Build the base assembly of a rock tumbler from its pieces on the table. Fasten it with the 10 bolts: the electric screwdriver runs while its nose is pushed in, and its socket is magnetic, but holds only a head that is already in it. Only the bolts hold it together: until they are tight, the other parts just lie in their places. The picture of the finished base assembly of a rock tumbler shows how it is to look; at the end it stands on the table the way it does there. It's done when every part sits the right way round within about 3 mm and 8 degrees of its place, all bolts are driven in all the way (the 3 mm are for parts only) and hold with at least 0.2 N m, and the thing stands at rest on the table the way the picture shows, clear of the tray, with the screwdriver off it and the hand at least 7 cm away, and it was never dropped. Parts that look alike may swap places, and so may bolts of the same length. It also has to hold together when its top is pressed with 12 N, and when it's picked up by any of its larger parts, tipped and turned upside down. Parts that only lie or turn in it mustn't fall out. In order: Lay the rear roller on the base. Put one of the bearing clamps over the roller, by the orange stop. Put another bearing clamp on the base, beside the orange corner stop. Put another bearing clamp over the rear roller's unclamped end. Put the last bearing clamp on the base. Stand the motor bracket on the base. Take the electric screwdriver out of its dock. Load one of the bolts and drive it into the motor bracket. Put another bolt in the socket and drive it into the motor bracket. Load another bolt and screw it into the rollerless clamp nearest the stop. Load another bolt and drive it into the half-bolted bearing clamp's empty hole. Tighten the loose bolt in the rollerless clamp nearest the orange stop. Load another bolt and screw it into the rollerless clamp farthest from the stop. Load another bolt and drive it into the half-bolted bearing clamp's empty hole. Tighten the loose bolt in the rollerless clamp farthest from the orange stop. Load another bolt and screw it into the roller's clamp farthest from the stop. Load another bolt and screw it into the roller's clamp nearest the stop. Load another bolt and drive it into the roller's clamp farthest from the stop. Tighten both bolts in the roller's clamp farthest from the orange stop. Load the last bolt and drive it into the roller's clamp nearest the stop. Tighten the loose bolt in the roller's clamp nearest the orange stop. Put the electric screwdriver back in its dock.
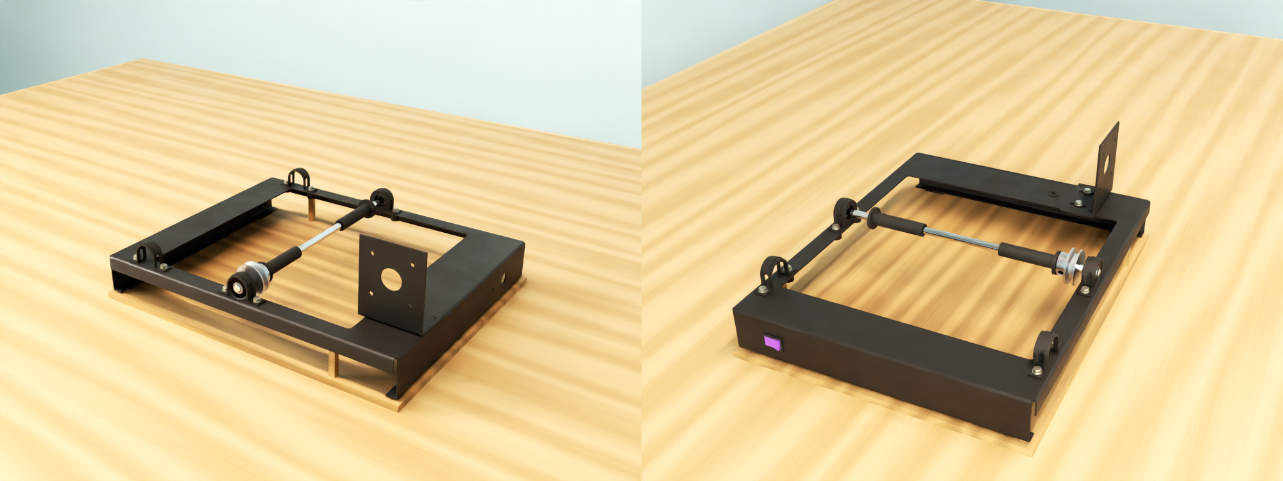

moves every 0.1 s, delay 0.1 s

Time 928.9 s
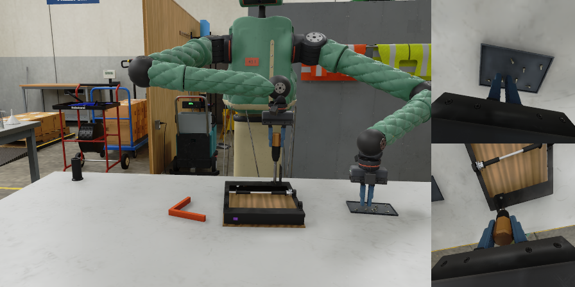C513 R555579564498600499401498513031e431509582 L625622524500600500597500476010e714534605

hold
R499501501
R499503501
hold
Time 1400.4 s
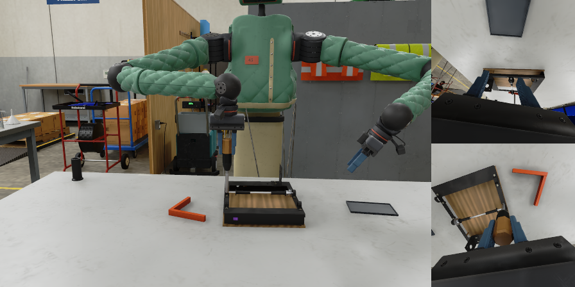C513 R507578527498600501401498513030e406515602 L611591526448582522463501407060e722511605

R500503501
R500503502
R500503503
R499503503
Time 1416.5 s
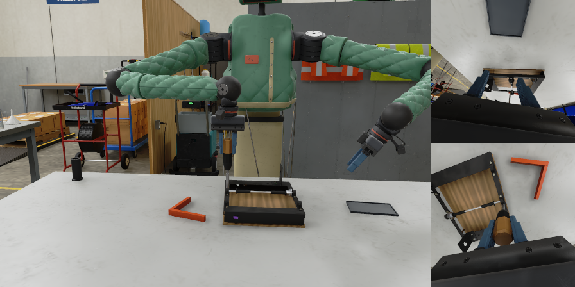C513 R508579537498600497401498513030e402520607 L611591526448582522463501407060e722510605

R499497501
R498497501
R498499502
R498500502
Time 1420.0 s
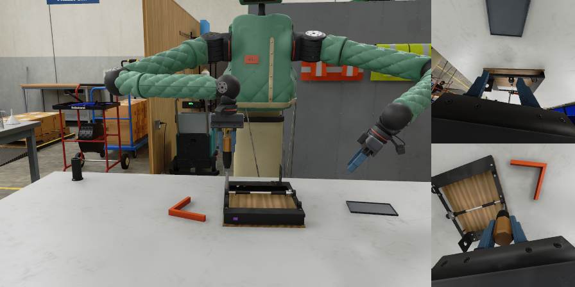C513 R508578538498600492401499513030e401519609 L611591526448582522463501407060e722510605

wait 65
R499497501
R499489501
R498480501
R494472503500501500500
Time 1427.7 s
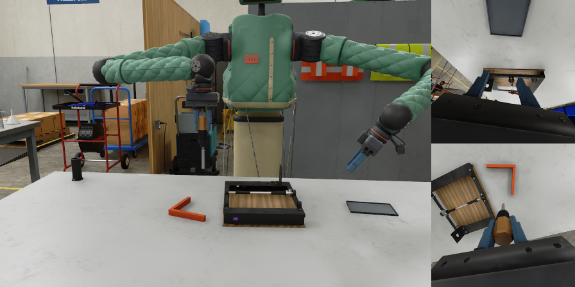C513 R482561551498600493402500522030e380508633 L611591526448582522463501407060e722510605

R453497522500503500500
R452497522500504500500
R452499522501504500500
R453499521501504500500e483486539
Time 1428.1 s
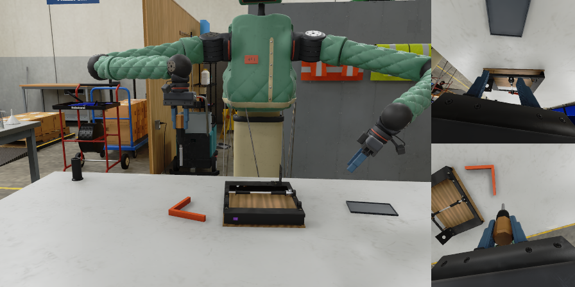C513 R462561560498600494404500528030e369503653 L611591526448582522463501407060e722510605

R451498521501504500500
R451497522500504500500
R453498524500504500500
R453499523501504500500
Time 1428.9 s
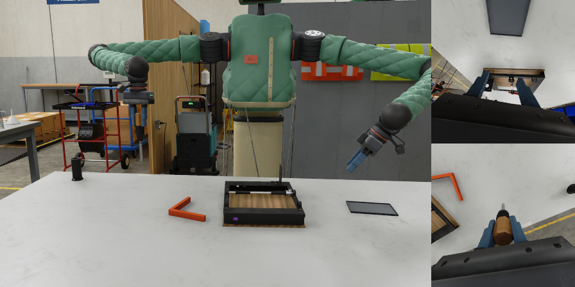C513 R421561579498600496408500538030e360489693 L610591526448582522463501407060e722510605

R453497522501504501500
R453497522501504501500
R452498522501504500500
R453498523500504500500
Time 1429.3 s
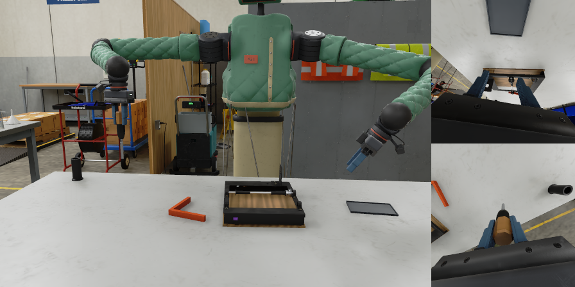C513 R400561588498600497410499544030e360481709 L610591526448582522463501407060e722510605

R454498522500504500500e502492526
R455497522501504500500
R453497522501504501500
R454496522500504501500
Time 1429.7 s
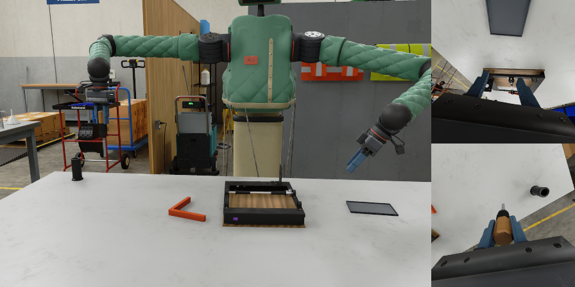C513 R380562598498600498413500549030e362476722 L610591526448582522463501407060e722511605

R455498522500504500500e503494517
R456497521501503500500
R456496520501503501500
R462499518500503501500
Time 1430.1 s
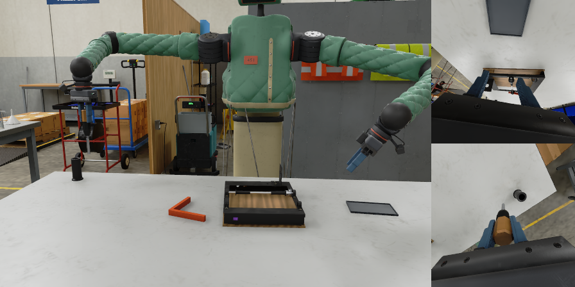C513 R361561607498600499415499553030e364472730 L610591526448582522463501407060e722511605

R471502515500503500500
R481503511
R487502508500501501500
R494500505500501501500
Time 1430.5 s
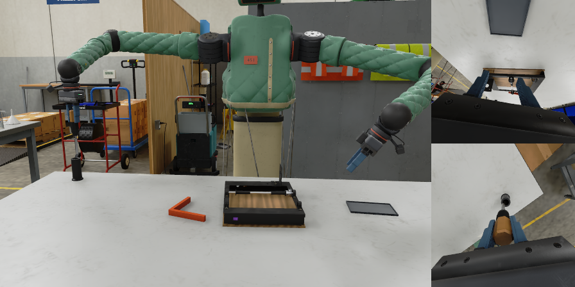C513 R349563613498600499417499556030e365470733 L610591526448582522463501407060e722511605

hold
R501497501
hold
hold
R501497501
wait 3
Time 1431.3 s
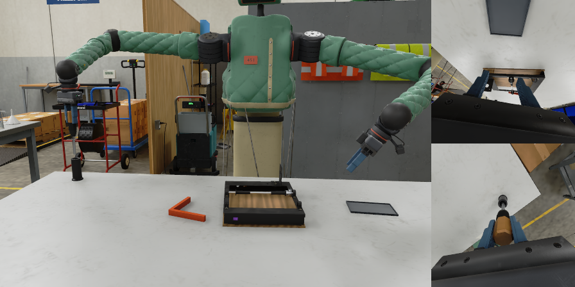C513 R348564613498600499418499557030e365470733 L610591526448582522463501407060e722511605

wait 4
R501498501
R501504501
R501512500
R501520500e496510488
R501524501
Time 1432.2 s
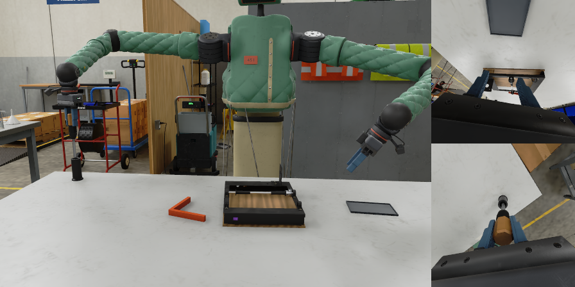C513 R348570613498600499418498557030e364472731 L610591526448582522463501407060e722511605

R501525500
R501528501
R501526500500500500500
R501523500
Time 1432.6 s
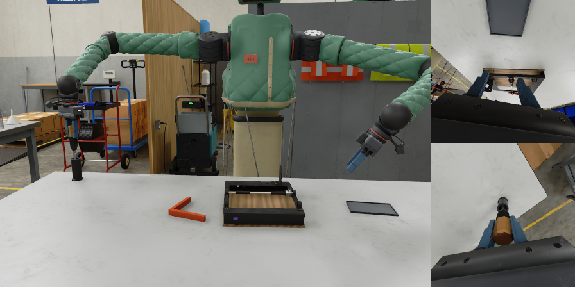C513 R347582613498600499418499557030e363474727 L610591526448582522463501407060e722510605

R501518501
R501511502
R501504502
R501499501
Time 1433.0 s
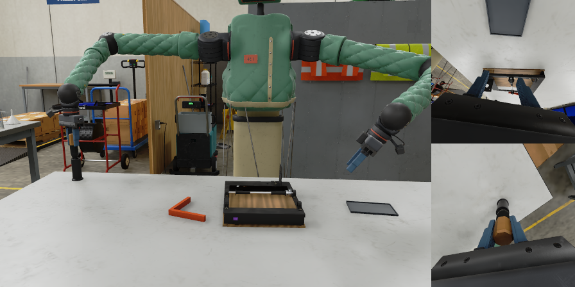C513 R347588613498600499418499557030e363475725 L610591526448582522463501407060e722510605

hold
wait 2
R501498500
R501499501
R501501502
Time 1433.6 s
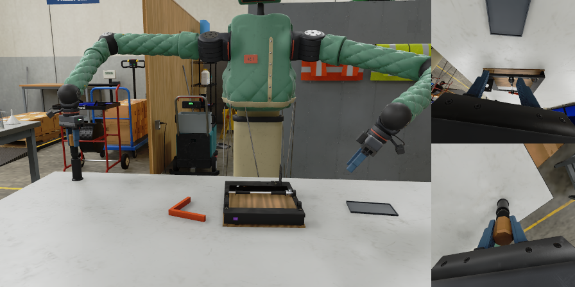C513 R348589613498600499418499557030e363475724 L610591526448582522463501407060e722510605

R501502502
R501502502
R501502501
R500501501
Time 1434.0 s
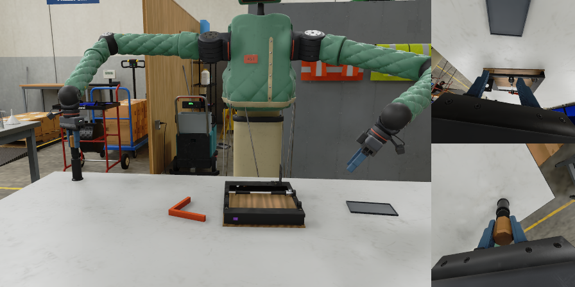C513 R348590613499600499418499557030e362475724 L610591526448582522463501407060e722510605

R500500502
R501497501
R500497501
hold
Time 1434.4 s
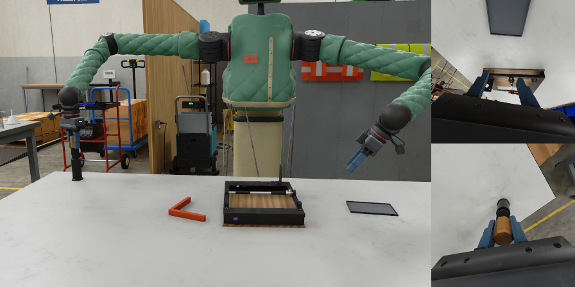C513 R348591613498600499417499556030e362475724 L610591526448582522463501407060e722510605

hold
hold
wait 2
R500498502500500500526
hold
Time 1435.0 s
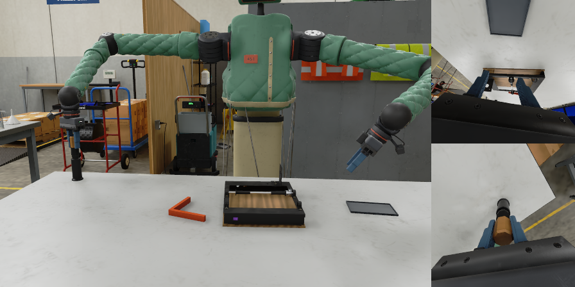C513 R348591613499600499418499557034e362475724 L610591526448582522463501407060e722510605

R500498502500500501500
hold
hold
hold
hold
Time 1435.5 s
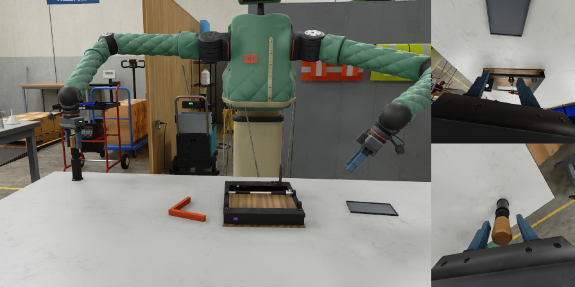C513 R348591613498600499418499557056e362475724 L610591526448582522463501407060e722510605

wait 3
R501493500
R501483500
R501471500
R502463500
R502459501
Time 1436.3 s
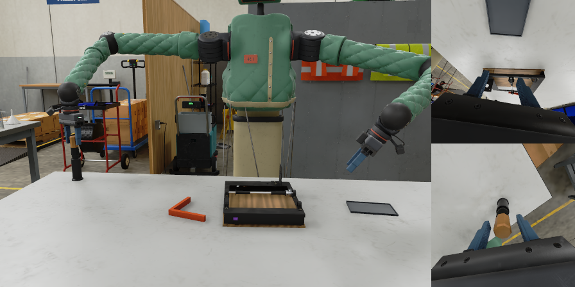C513 R348583613498600499418499557056e363473727 L610591526448582522463501407060e722510605

R500458502
R500459502
R500465502
R501470501e500502503
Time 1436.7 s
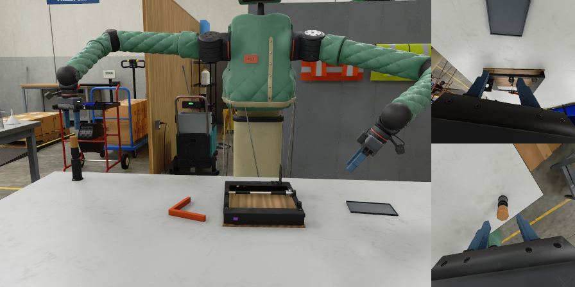C513 R348566613498600499417499556056e365469733 L610591526448582522463501407060e722510605

R501477500
R500484500
hold
hold
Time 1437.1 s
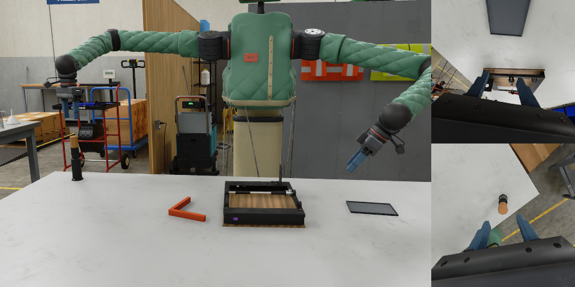C513 R347558613498600499417499556056e365470734 L610591526448582522463501407060e721510604

hold
hold
hold
hold
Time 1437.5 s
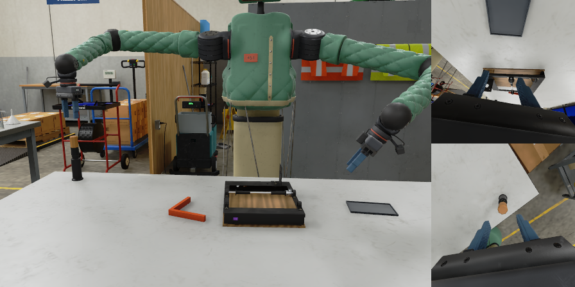C513 R347558613498600499418499557056e365470734 L610591526448582522463501407060e721509605

hold
hold
hold
hold
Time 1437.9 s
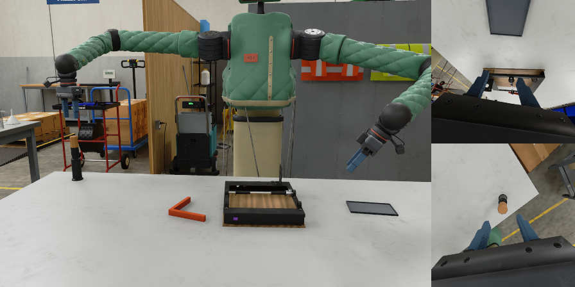C513 R347558613498600499418499557056e365470734 L610591526448582522463501407060e721509605

done
